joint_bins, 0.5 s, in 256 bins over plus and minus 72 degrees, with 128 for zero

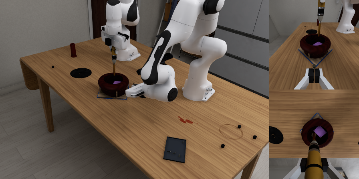R joints 23 -6 22 135 3 50 43, 406 -17 268, 1 0 -100, 0 100 0, 30. L joints -23 15 18 148 78 71 19, 438 215 139, 0 -96 -29, -100 0 0, 2. Camera 1236 1090 859, -57 -63 -53, -75 66 3

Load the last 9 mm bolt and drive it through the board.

130 133 131 107 126 145 135 0 128 128 128 128 128 128 128 0
